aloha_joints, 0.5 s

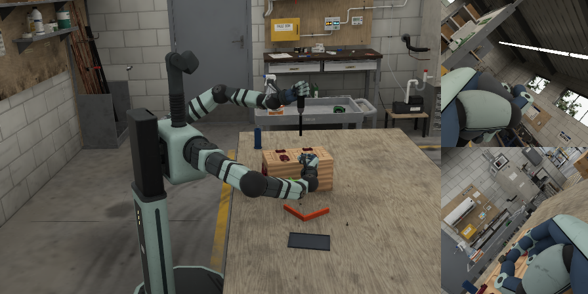R joints 82 85 75 102 -27 -39 3, 488 -280 208, -3 99 14, 100 3 0, 0, tips 15 30 90, 17 40 91, 6 38 53, -8 36 47. L joints 124 -13 66 63 -29 16 42, 459 -323 507, -36 -88 31, -93 29 -23, 0, tips 33 -54 86, 16 -30 64, 4 -28 61, -8 -26 55. Torso joints 599. Base. Camera -539 -1699 892, 39 85 -34, 90 -43 -5
[2.166, -0.228, 1.150, 1.093, -0.502, 0.272, 0.726, 0.00, 0.033, -0.054, 0.086, 0.016, -0.030, 0.064, 0.004, -0.028, 0.061, -0.008, -0.026, 0.055, 1.431, 1.487, 1.302, 1.775, -0.471, -0.681, 0.057, 0.00, 0.015, 0.030, 0.090, 0.017, 0.040, 0.091, 0.006, 0.038, 0.053, -0.008, 0.036, 0.047, 0.599, 0.000, 0.000, 0.000]

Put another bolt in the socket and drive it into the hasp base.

[2.170, -0.227, 1.150, 1.094, -0.499, 0.270, 0.726, 0.00, 0.028, -0.064, 0.080, 0.017, -0.036, 0.042, 0.005, -0.038, 0.044, -0.007, -0.037, 0.041, 1.401, 1.495, 1.283, 1.817, -0.546, -0.630, 0.076, 0.00, 0.015, 0.035, 0.089, 0.018, 0.032, 0.083, 0.006, 0.038, 0.053, -0.008, 0.036, 0.048, 0.599, 0.000, 0.000, 0.000]
